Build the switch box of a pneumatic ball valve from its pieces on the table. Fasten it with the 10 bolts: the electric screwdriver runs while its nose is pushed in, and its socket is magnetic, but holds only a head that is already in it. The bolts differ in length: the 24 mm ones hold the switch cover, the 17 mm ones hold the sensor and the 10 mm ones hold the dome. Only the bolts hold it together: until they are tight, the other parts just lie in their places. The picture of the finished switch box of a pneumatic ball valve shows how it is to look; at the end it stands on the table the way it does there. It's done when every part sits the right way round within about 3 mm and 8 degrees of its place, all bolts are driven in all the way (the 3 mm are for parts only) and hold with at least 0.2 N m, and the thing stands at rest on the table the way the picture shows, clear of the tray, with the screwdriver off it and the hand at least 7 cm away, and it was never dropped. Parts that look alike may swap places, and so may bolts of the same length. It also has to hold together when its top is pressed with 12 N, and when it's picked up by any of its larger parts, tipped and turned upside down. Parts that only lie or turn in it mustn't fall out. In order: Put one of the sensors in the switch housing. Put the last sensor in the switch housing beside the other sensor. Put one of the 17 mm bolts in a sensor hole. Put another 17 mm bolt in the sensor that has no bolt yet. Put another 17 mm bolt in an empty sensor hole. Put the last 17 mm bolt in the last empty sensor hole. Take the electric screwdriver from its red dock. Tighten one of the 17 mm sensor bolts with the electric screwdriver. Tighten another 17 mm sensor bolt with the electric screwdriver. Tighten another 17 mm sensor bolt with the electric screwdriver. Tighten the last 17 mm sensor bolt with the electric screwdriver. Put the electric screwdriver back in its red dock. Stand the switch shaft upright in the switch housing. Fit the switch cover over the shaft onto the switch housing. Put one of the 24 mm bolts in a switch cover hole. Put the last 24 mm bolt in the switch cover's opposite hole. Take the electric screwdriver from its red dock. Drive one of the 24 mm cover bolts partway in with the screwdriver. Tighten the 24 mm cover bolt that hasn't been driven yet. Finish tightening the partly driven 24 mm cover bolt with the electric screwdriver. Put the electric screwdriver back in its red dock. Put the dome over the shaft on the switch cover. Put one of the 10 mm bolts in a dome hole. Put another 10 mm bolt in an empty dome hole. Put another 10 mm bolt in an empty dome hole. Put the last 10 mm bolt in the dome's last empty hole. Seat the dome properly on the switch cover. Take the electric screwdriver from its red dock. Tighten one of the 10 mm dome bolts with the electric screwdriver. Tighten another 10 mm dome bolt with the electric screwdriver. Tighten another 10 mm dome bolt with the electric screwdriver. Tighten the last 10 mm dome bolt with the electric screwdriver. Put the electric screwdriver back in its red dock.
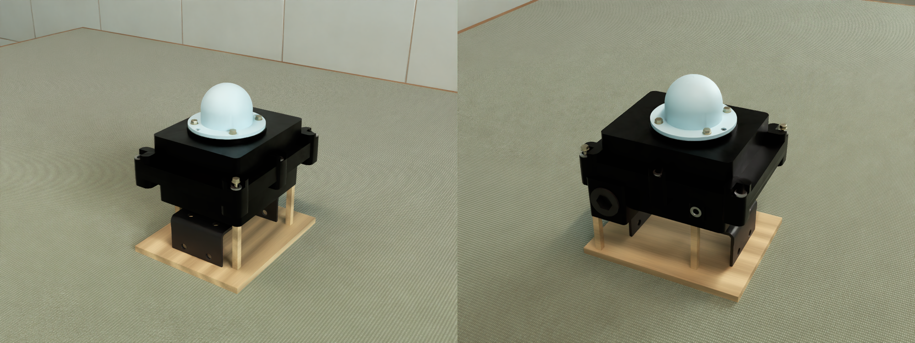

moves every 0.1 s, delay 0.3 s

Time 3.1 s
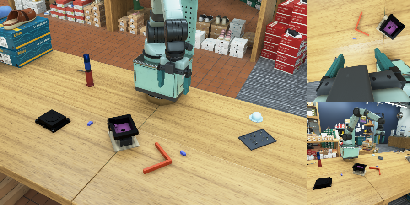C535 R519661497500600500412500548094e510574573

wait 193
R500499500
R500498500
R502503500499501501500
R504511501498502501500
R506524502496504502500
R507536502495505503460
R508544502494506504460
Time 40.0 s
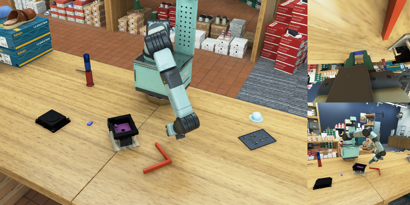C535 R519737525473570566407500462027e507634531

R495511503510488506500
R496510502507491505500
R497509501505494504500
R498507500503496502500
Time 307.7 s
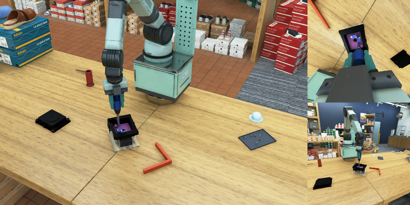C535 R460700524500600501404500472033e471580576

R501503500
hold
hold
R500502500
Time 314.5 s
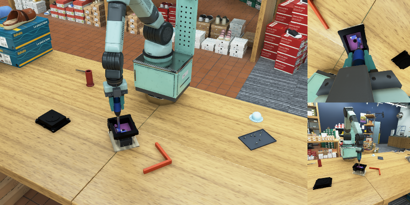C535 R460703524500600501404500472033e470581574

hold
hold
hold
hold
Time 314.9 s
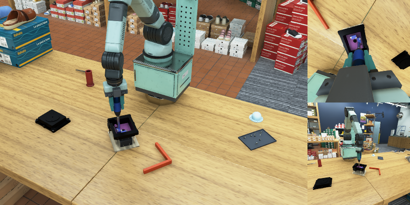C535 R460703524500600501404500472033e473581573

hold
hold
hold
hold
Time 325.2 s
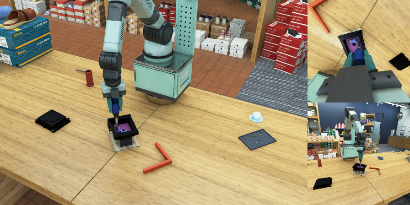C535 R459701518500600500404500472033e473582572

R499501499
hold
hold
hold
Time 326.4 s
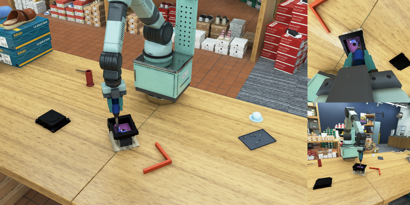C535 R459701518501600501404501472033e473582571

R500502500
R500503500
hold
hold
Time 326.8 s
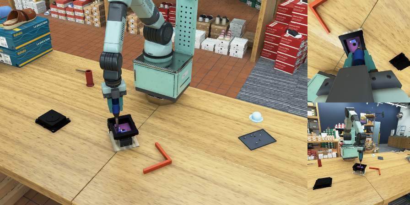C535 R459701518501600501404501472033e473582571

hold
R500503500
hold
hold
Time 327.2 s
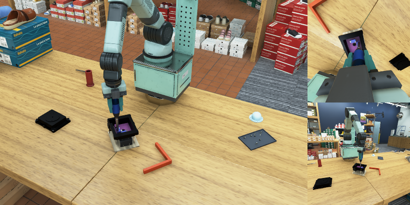C535 R459701518500600501404501472033e473582571

R499503500
hold
hold
R500503500499500501500
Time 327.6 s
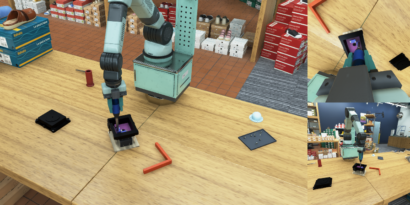C535 R459701518501600501404501472033e473582571

hold
hold
R499503499
hold
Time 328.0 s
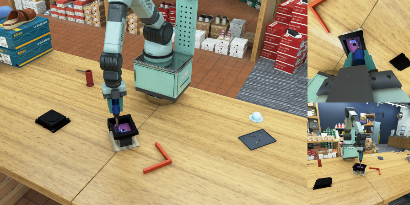C535 R459701518500600500404501472033e473582571

hold
hold
hold
R500503500
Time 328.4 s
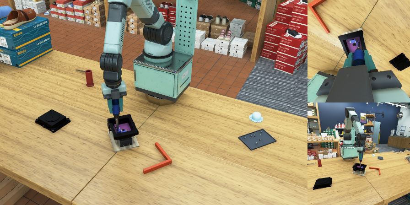C535 R459702518501600501404501472033e473583571

hold
hold
R499503499
hold
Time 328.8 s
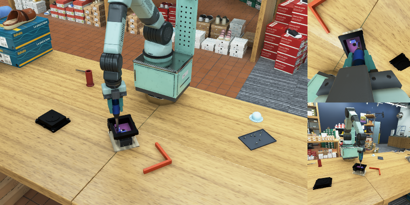C535 R459702518500600500404500472033e473583571

hold
hold
R500503500
hold
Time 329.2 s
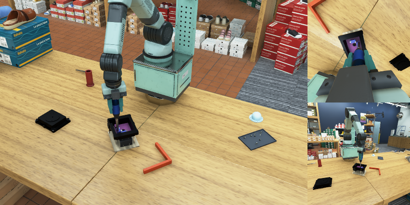C535 R459702518500600501404501472033e473583571

hold
R499503499
hold
hold
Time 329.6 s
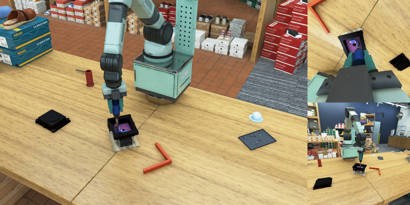C535 R459702518500600501404500472033e473583571

R499503500
hold
hold
R500503499
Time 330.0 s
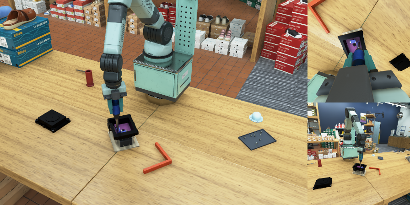C535 R459702518500600501404501472033e472583570

hold
hold
R499503500
hold
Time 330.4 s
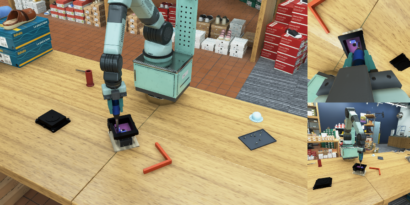C535 R459702518500600501404501472033e472583570

hold
hold
hold
R499504500
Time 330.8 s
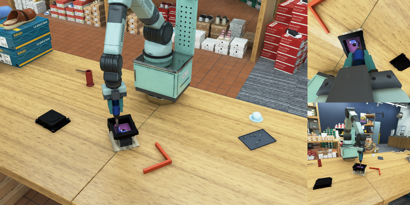C535 R459703518500600501404501472033e472583570

hold
hold
hold
hold
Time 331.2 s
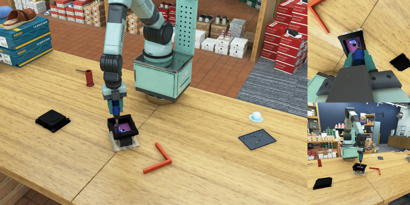C535 R459703518500600501404501472033e472583570

hold
hold
hold
hold
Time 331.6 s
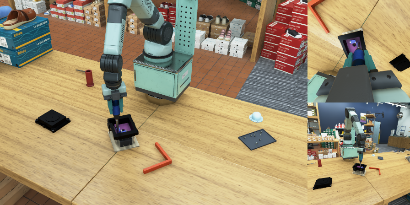C535 R459703518501600501404501472033e472583570

hold
hold
Re504501496
hold
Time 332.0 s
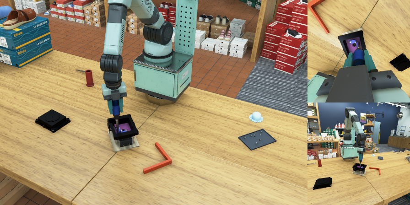C535 R459703518501600501404501472033e472583570

R500503499
hold
hold
hold
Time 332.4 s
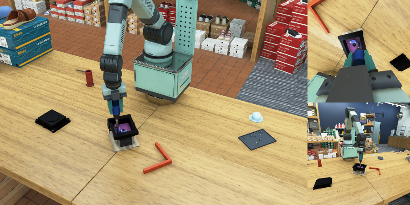C535 R459703518501600501404501472033e473583570

hold
hold
hold
hold
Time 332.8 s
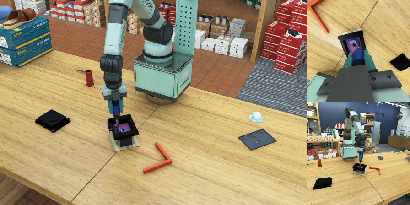C535 R459703518500600501404500472033e473583570

hold
hold
hold
hold
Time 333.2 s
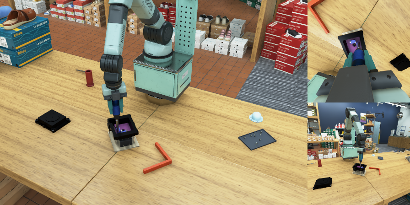C535 R459703518500600501404500472033e473583570

hold
hold
hold
hold
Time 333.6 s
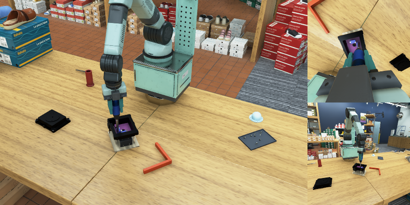C535 R459703518500600501404500472033e473583570

hold
hold
hold
hold
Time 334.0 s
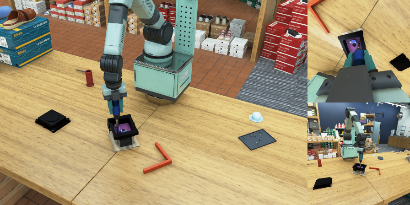C535 R459703518500600501404500472033e473583570

hold
R499502500
R499501500
R499499500
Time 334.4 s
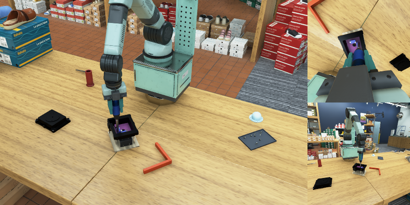C535 R459703518500600501404500472033e473583570

R499495500
R500489500
R502481499
R505477499
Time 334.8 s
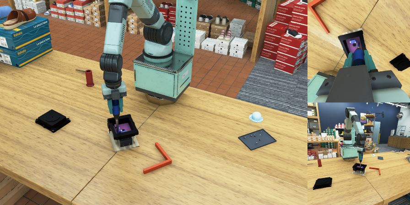C535 R459702518501600500404501472033e473582570

R508476499
R509478499
R507483499
R505489499
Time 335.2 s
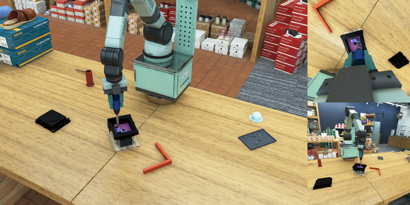C535 R461693518500600500404500472033e477578575

hold
hold
hold
hold
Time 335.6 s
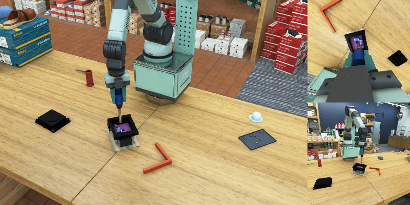C535 R463688517500600500404500472033e479576577

R500499500
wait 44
R500502500
R500508500
R500516500
R500522500
R500522501
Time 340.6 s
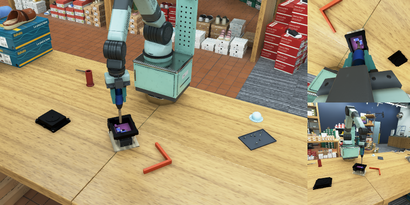C535 R463690517500600500404500472033e479577576

R500516501
R501508500
R501503500
hold
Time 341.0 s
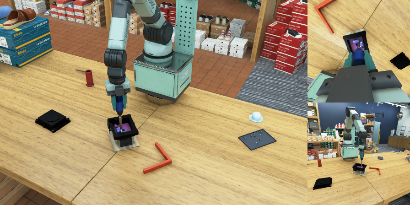C535 R463699518500600500404500472033e476580571

R500501500
hold
hold
R500500501
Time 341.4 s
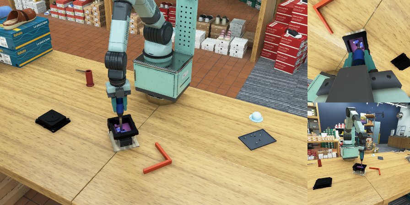C535 R463700517500600499404500472033e476581571

hold
hold
hold
hold
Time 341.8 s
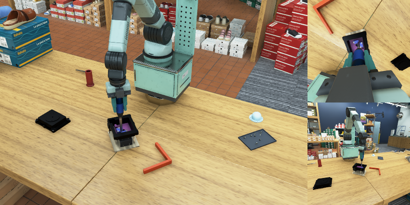C535 R463700518500600499404500472033e476581571

hold
hold
hold
hold
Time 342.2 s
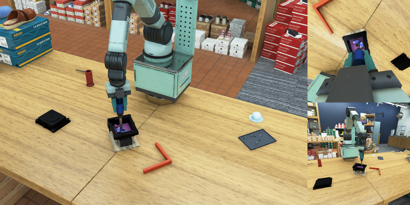C535 R463700518500600500404500472033e476581571

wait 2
R500499501
R500498503
hold
R501500500
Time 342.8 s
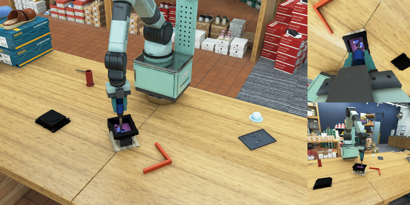C535 R463700518500600500404500472033e476581571

hold
R500501500
hold
hold
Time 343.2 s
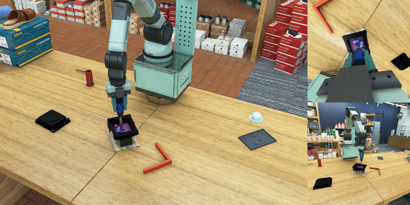C535 R464700518500600500404500472033e476581571

hold
hold
hold
hold
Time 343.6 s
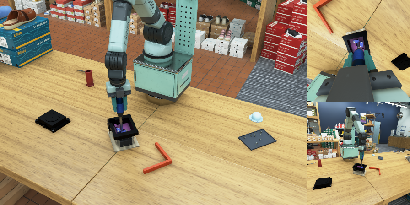C535 R463700518500600500404500472033e476581571

hold
hold
hold
hold
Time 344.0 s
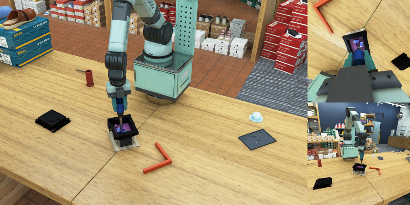C535 R464700518500600500404500472033e476581571

hold
hold
hold
R501500500
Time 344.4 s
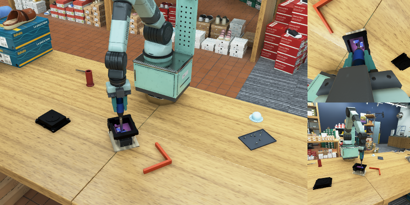C535 R464700518500600500404500472033e476581571

hold
R501500501
R500500502
hold
